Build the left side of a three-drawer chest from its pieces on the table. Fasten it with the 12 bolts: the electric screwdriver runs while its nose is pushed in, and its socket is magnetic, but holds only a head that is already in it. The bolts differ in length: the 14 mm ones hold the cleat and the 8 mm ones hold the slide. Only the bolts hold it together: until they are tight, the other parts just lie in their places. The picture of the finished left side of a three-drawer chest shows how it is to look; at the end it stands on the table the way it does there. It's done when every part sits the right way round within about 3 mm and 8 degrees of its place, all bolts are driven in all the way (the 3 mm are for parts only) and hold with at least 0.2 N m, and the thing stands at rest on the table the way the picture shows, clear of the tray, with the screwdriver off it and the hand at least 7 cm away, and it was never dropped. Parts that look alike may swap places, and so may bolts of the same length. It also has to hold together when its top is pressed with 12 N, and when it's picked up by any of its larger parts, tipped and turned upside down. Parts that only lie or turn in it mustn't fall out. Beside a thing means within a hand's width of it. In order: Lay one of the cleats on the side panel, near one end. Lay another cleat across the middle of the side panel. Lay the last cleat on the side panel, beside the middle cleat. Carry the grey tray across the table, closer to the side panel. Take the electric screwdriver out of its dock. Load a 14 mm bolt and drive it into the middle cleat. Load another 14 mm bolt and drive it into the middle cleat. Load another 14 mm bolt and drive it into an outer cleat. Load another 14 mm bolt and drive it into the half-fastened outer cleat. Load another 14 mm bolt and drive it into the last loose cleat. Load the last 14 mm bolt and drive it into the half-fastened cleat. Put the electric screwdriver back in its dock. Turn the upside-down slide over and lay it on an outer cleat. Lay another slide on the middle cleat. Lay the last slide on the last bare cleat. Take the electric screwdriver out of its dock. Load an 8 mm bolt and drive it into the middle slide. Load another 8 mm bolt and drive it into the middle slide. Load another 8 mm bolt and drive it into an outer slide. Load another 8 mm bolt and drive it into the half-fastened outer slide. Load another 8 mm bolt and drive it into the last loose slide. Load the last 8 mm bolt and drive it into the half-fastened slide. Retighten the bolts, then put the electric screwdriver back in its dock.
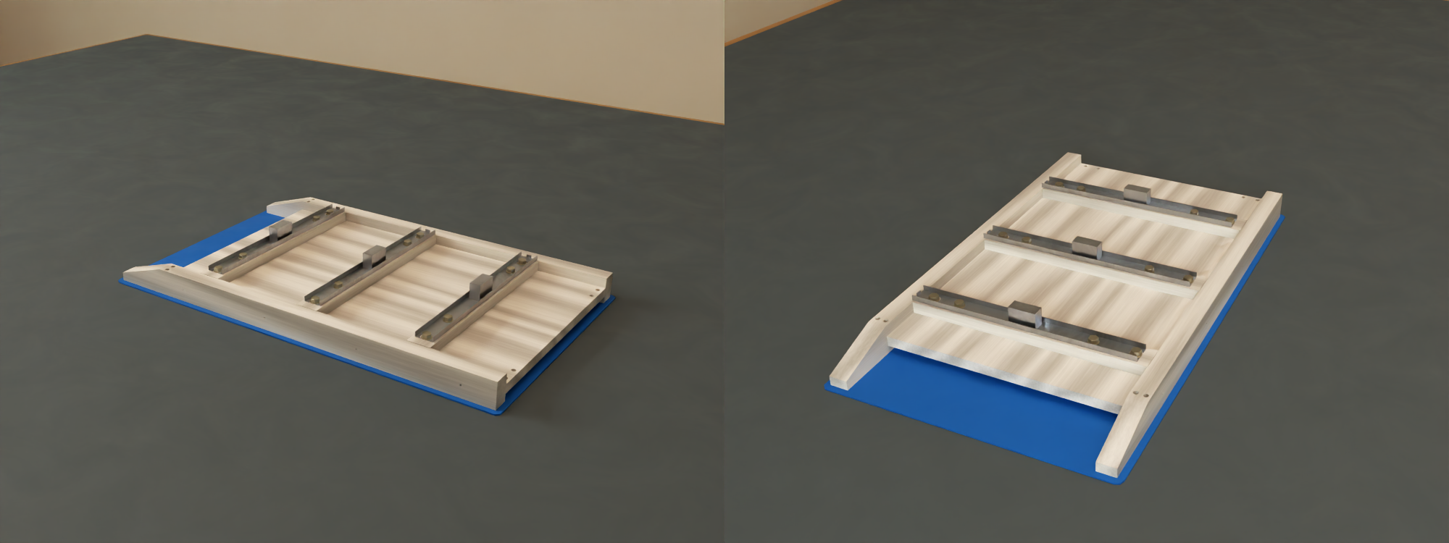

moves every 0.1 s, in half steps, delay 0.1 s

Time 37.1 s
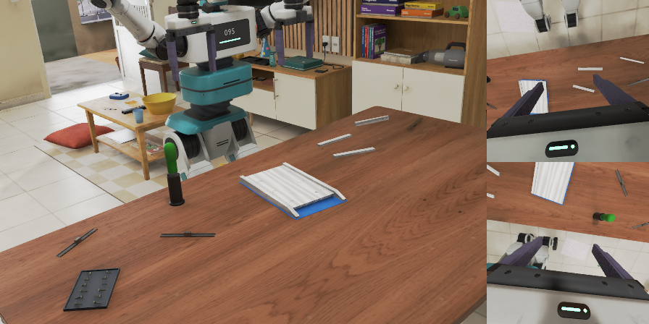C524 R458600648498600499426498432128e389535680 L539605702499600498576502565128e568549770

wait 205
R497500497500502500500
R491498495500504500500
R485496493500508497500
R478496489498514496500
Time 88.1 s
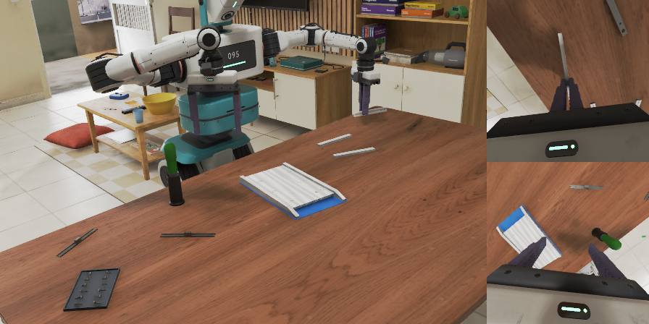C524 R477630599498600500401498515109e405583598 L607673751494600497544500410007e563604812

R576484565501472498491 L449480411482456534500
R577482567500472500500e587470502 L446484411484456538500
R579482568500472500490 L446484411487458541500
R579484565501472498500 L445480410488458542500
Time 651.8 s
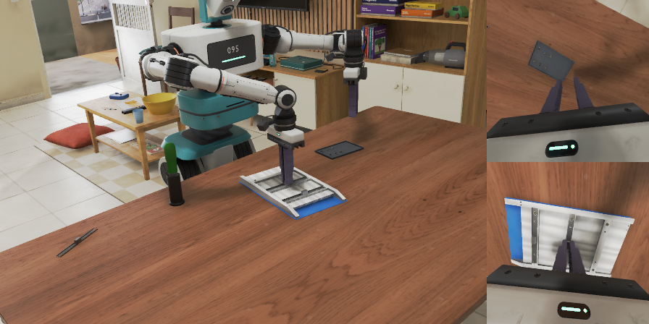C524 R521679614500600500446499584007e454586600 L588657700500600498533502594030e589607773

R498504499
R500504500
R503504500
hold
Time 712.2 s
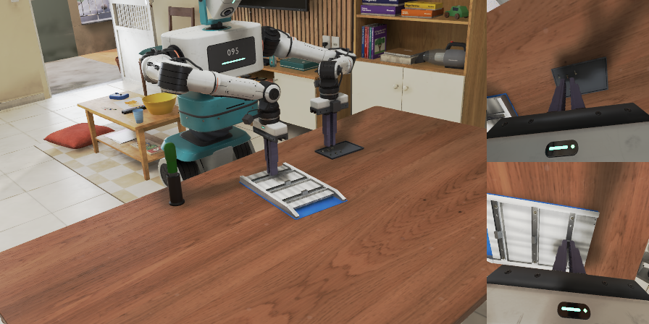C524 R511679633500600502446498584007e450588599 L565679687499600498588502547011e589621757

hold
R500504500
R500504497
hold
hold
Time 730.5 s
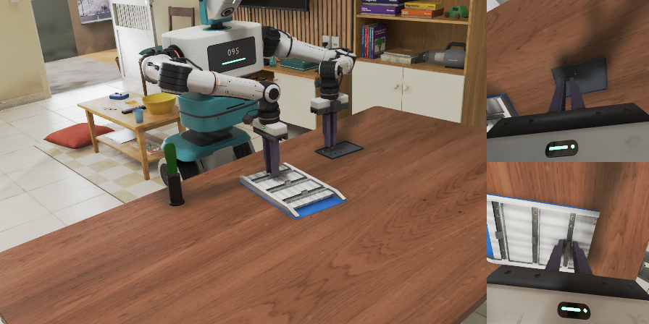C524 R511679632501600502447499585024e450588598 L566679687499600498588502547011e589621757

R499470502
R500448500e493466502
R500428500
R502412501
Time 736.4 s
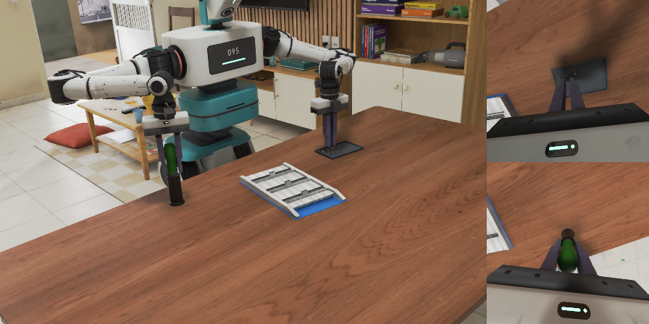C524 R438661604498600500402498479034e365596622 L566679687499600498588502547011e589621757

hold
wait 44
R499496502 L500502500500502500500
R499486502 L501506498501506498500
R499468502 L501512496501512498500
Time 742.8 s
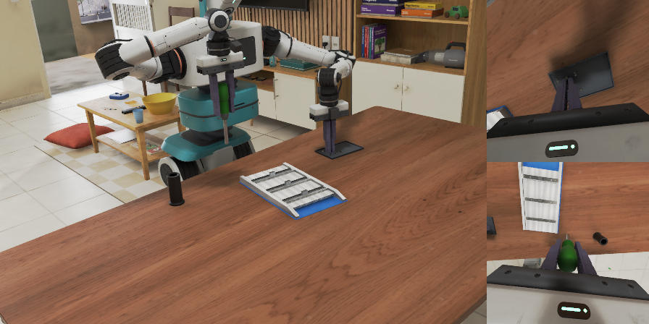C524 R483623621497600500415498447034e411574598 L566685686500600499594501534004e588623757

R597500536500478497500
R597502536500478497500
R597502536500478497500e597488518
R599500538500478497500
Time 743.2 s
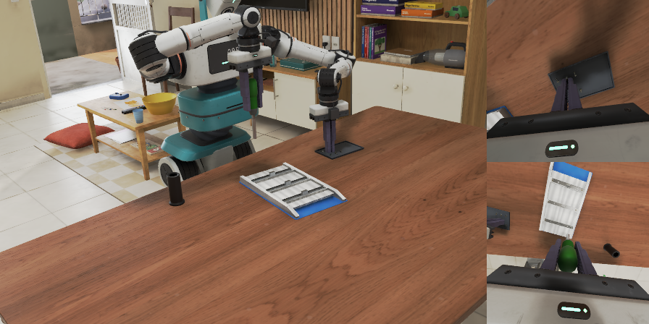C524 R501623628498600499424498436034e434570599 L566685686500600499594501534004e588623757

R600500536500478497500
R595502532500480497500
R585500529500482497500
R569500523500486497500
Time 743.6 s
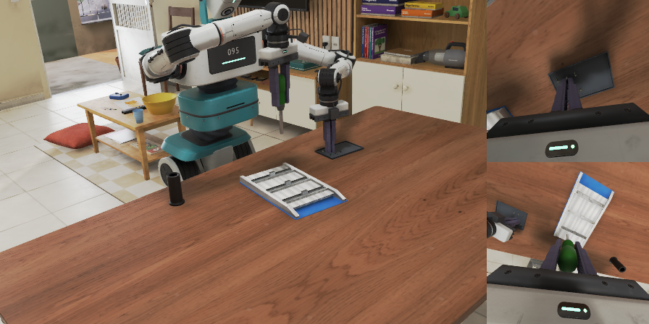C524 R525623637498600499436498423034e455569605 L566685686500600499594501534004e588623757

R545500514500490497500
R526500506500494497500
hold
R503498500
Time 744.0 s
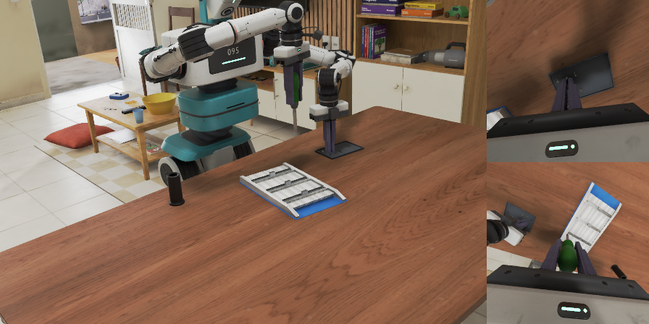C524 R534624640499600498441498419034e465569610 L565685686500600499594501534004e588623757

hold
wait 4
L500502500500500500497
hold
hold
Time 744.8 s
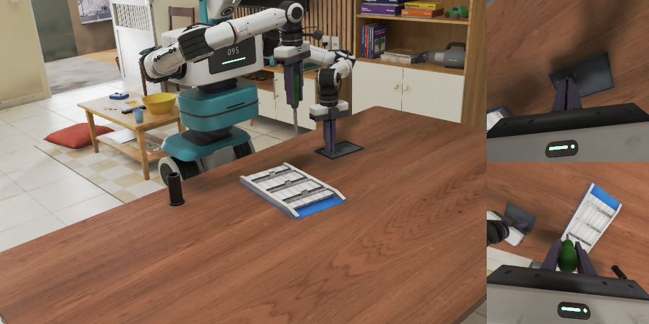C524 R534624640499600498441498419034e465569610 L566685686500600499594501534004e588623757

hold
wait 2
L500502500500500500508
hold
hold
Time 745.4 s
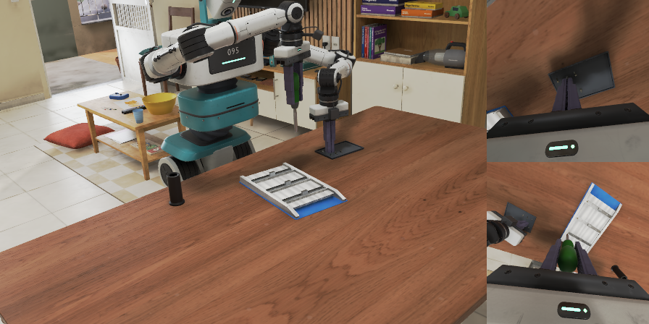C524 R534624640499600498441498419034e465569610 L565685686499600499594501534002e588623757

hold
hold
L500502500500500500508
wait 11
R503498503 L500498500500500500490
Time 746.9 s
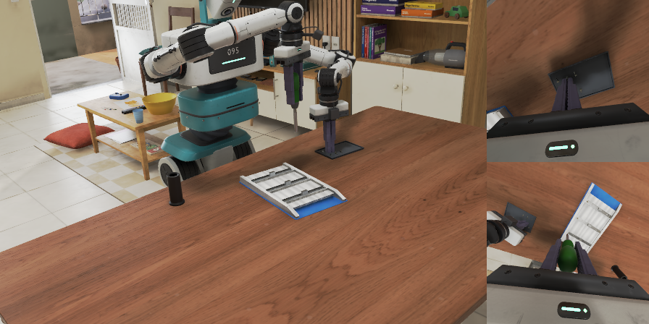C524 R534624640499600498441498419034e465569610 L565685686499600499594501534002e588623757

R506498508 L499488502
R516498516 L499470502499500502500
R526498524 L498450499499498502500
R536506532e535494529 L497444495495486506500
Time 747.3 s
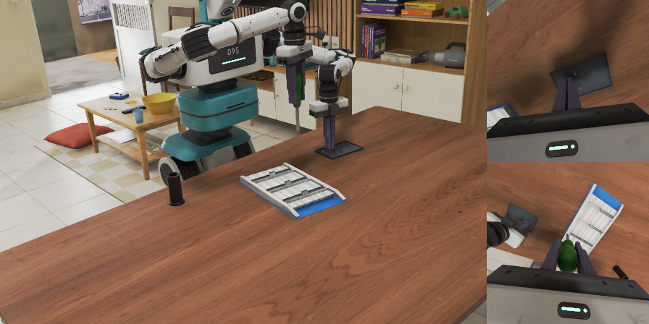C524 R537624642499600498441498419034e467569612 L565680687499600498594502534002e589622758

R540516536 L489454485486468514500
R537528533 L485470480479454522500
R525540520 L486484476478450526500
R514538509 L489490475481450529500
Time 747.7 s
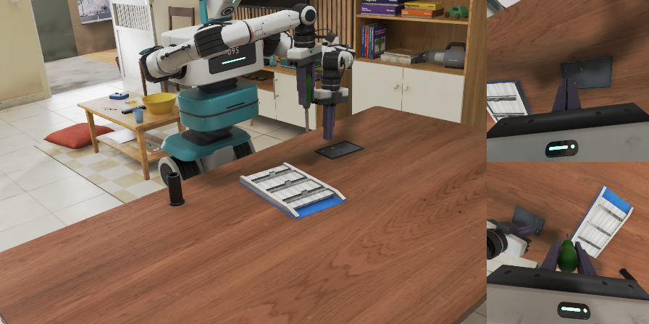C524 R545629650499600498441498419034e475570618 L563671683489598485581517557002e589619762

R505528504 L488490477483452530500
R500514503 L487490479485452531500
L488490477486452535500
L491490477488454537500
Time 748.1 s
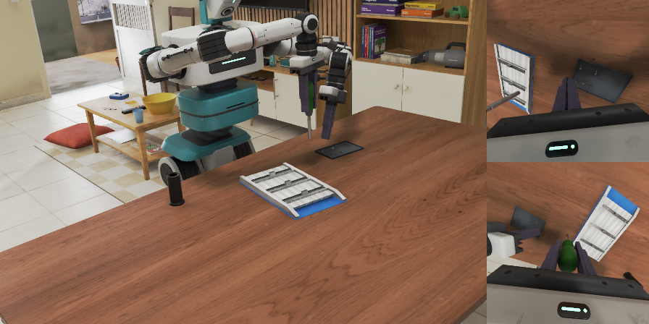C524 R546634650499600498441498419034e477573618 L560669678475591467548541578002e587618772

L489488478488456539500
L487488479491458542500
L488488477493460543500
L488488480494462545500
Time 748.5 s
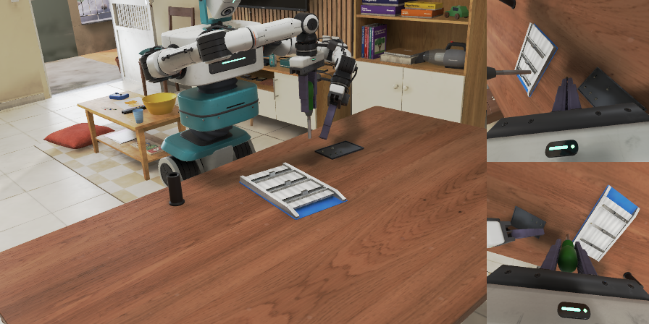C524 R546634650499600498441498419034e477573618 L558667673463578450505555583002e585616780

L488486480495464547500
L488486480496466549500
L488486480498468550500
L490486481501470552500
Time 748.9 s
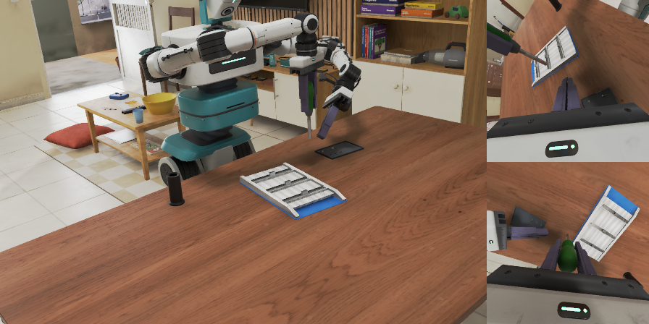C524 R546634650499600498441498419034e477573618 L555664669453561436462551577002e582616784

L490486481501472552500
L490484481502476554500e495514503
L490484481503478557500
L485488474502482554500
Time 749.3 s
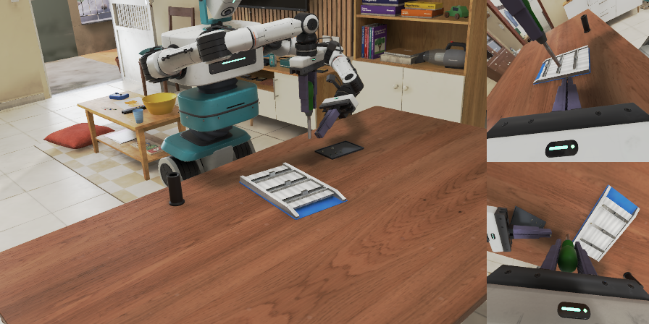C524 R546634650499600498441498419034e477573618 L553661665446544428434531568002e581619786

L477500468501486545500
L471510460502492535500
L469522459502496520500
L471522463501498508500
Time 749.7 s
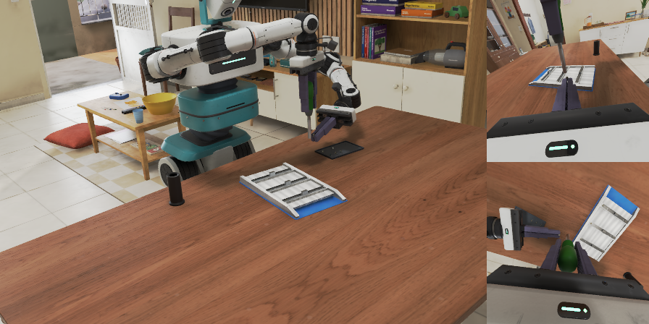C524 R546634650499600498441498419034e477573618 L548662657442524423420502561002e579628782

L479516475
L487510487
L495504493
hold
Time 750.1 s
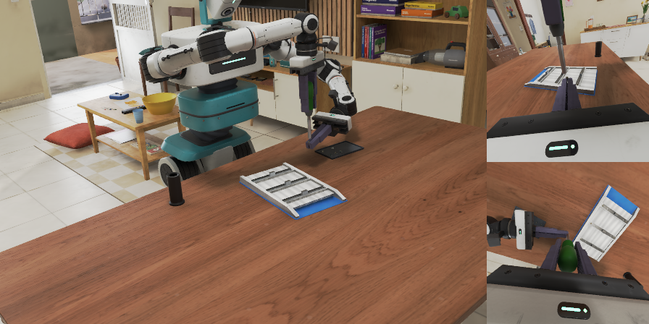C524 R546634650499600498441498419034e477573618 L544665652442523422420500560002e577634777

hold
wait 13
R498500499
R497506500
R496510502
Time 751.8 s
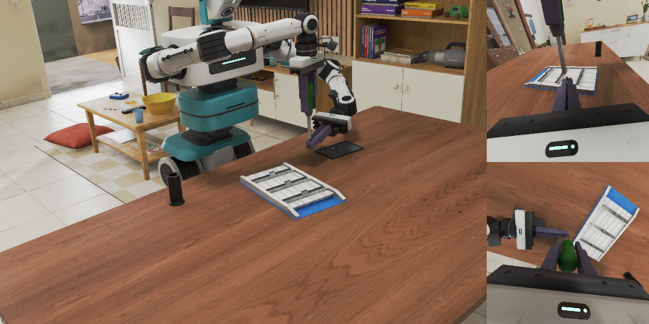C524 R546634650499600498441498419034e476573618 L544665652442523422420500560002e578634777

R495510503
R496510502
R497508500
R500504500
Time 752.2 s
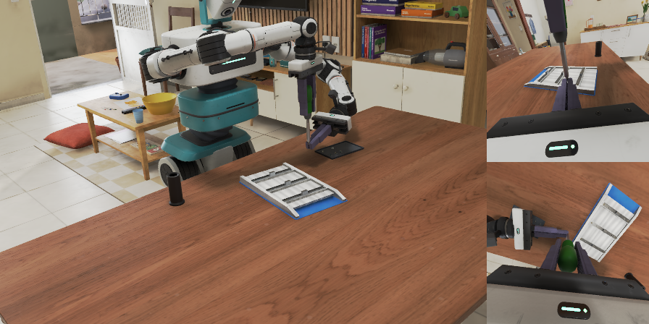C524 R545637651499600498441498419034e476575617 L544665652442523422420500560002e578634777

R501502498
R503502497
R501500498
R502500501500500500500 L499496502
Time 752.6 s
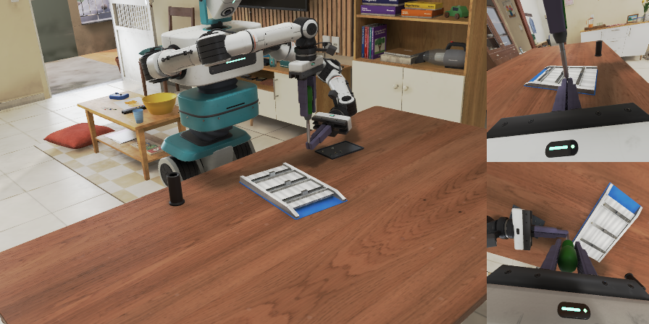C524 R545637650499600499441499419034e476575617 L544665652442524422420500560002e578634777

R500500503
R499502504
R497502503
R497502500
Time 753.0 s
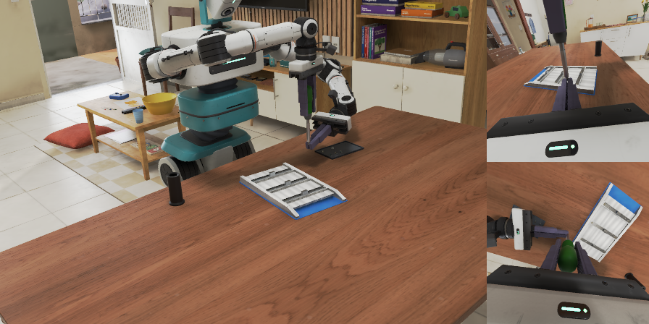C524 R545637651499600499441498419034e476575618 L544665652442524422420500560002e578634777

R495502496
R495502496
R498502496
R501502496
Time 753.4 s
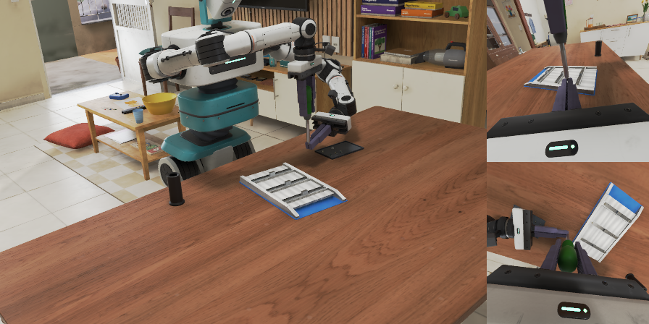C524 R544637650500600500441500419034e475575617 L543665652442524422420500560002e578634777

R503502497
R503502500
R500502503
R499504502
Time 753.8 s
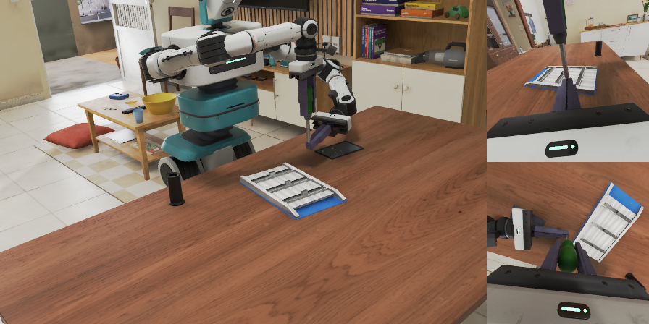C524 R545637650499600500442499419034e476575617 L544665652442524422420500560001e578634777

R499510502
R500514500
hold
hold
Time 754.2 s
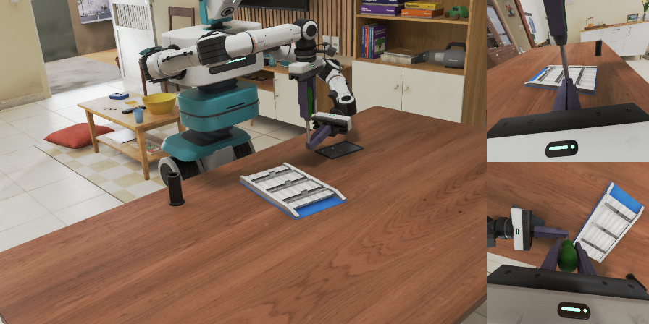C524 R545639651499600499441499419034e476576617 L544665652442524422420500560002e578634777

hold
R500504500
R499498502
R499494502
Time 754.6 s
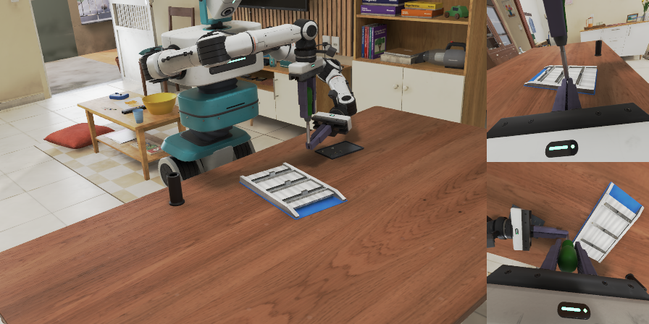C524 R545638650499600499442498419034e476576617 L544665652442524422420500560002e578634777

hold
hold
hold
hold
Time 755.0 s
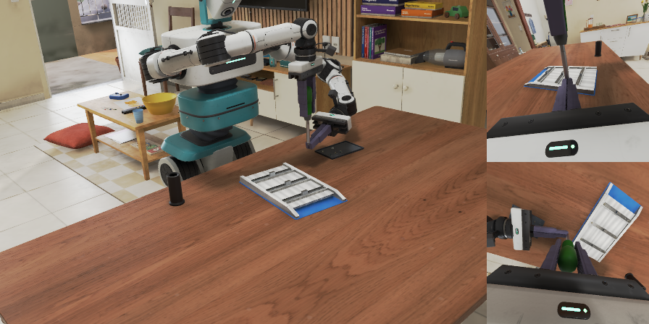C524 R545638650499600498441498419034e476575617 L544665652442524422420500560001e578634777

hold
hold
hold
hold
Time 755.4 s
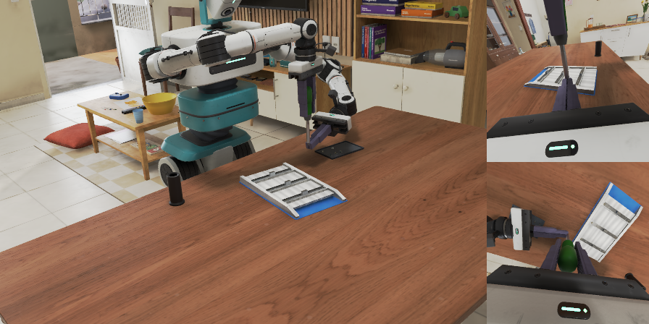C524 R545638651499600498441498419034e476575617 L544665652442524422420500560001e578634777

hold
L500500500500500500514
L500500500500500500510
hold
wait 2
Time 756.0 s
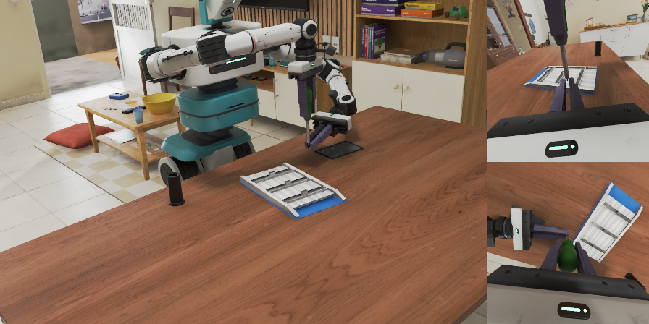C524 R545638651499600498441498419034e476575617 L544665652442524422420500560009e578634777

hold
R500496500
R500490500
R499480502
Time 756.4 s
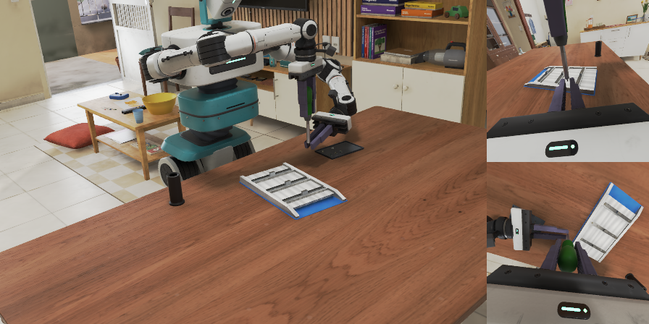C524 R545638651499600499441498419034e476575617 L544665652442523422420500560011e578634777

R500474500 L500500500
R501474498
R500482497
hold
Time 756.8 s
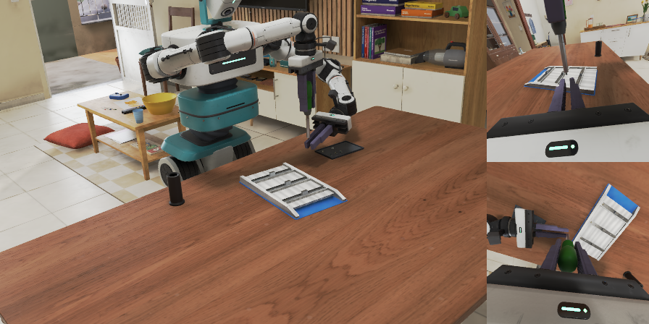C524 R545633651499600499441499419034e476573618 L544665652442524422420500560011e578634777

hold
R499498502
hold
R500498500
hold
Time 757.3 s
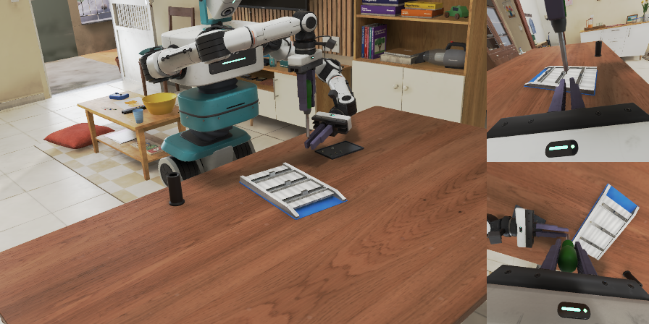C524 R544633651499600499441498419034e476573618 L544665652442523422420500560011e578634777

hold
hold
hold
hold
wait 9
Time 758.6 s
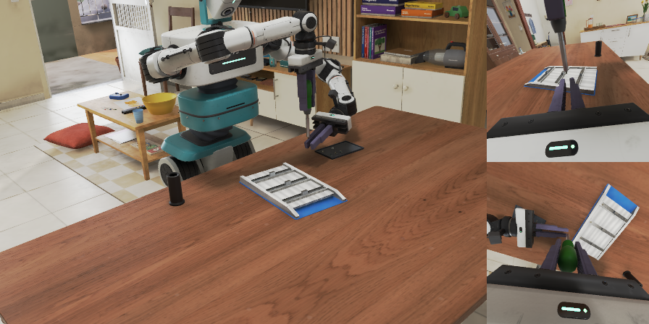C524 R544633650499600499441498419034e476573618 L544665652442524422420500560011e578634777

hold
hold
hold
hold
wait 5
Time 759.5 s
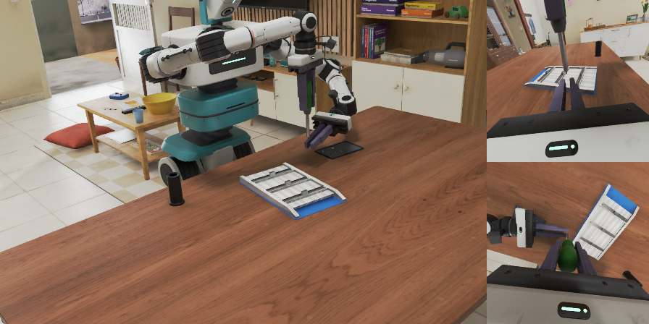C524 R544633650499600499441498419034e476573618 L544665652442524422420500560011e578634777

hold
hold
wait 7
R497500497 L503498503
R495502491 L510496510
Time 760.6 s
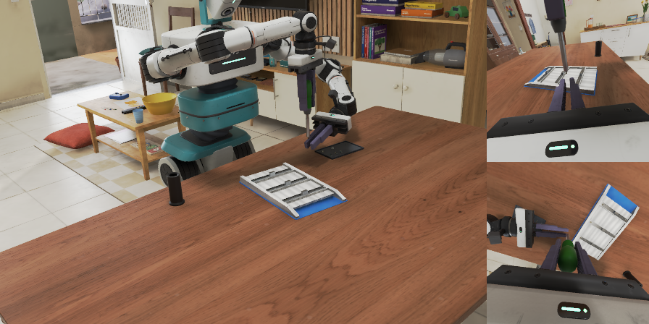C524 R544633650499600499441498419034e476573618 L544665652442523422420500560011e578634777

R485504477 L503496497503498497503
R474508463 L484498466508498494500
R461512447 L466504438512500492497
R451514434e442504457 L457506420512500492500
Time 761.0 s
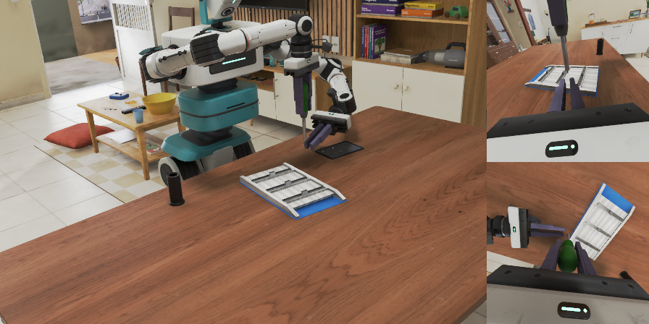C524 R540634644499600499441499419034e472574614 L542664648443528423420500560011e579633775

R446514427 L452508414512500489496
R447514425 L451508415513500487500e524482395
R449516424499500502500 L452506416515498489486
R447516423 L457506417513498490500
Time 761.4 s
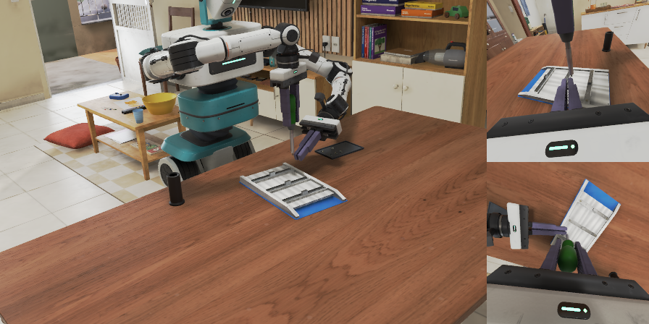C524 R529638628500600499441499419034e458576604 L531666629445540426420501560000e584633754

R446518424 L465514429509498492500
R448518428 L472524449507498495500
R459522443 L480528468504500495500
R471530463 L488526483501500498500
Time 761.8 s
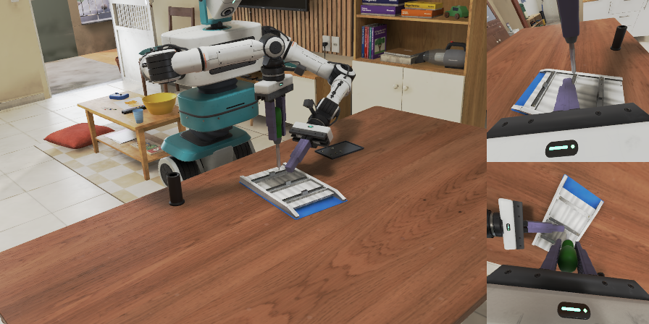C524 R517642612499600499441498419034e443580598 L524670615448547429420501560000e583631735

R483532480 L494518492
R495526491
R501516498
R503506500
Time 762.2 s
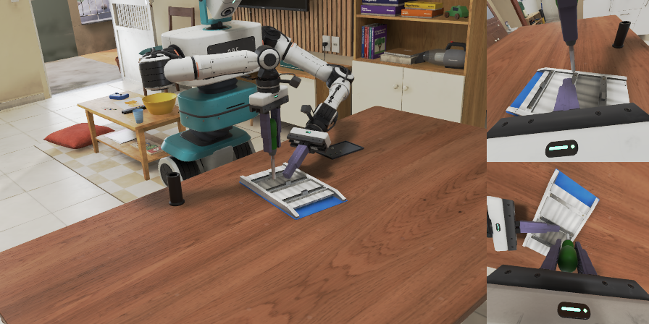C524 R514649608499600498442498419034e438584596 L522673614448547429420501560000e582633732

hold
hold
hold
hold
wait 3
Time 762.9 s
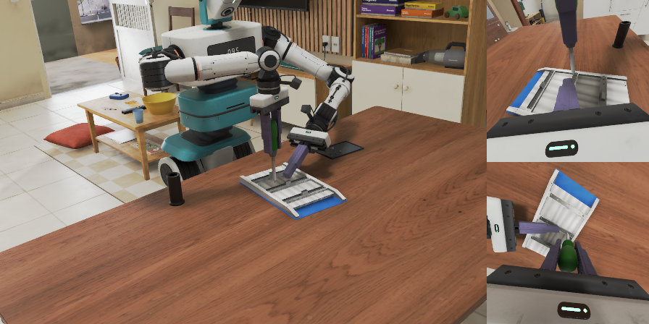C524 R514650608499600498442498419034e439584596 L522673614448547429420501560000e582633732

hold
hold
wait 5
L500502500
L502508501
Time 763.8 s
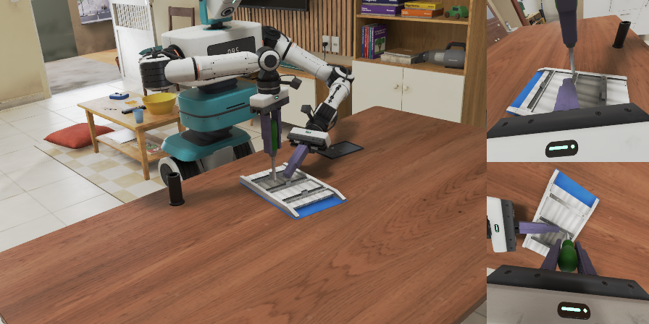C524 R514649608499600498442498419034e439584596 L522673614448547429420501560000e582633732

L500510503
L499508502
L500506500
L500506500
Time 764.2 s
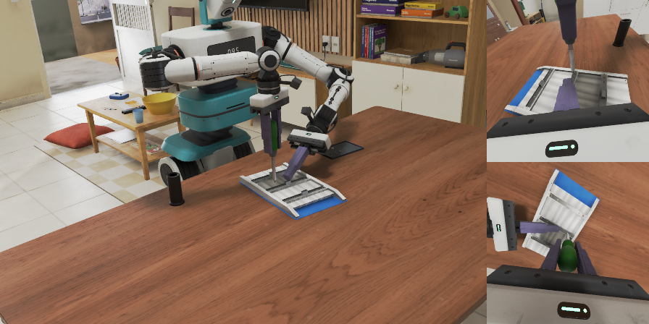C524 R514649608499600498442498419034e439584596 L522675614448547429420501559000e581634732

L500506500
L500506500
L500508500
L499508502501500498500
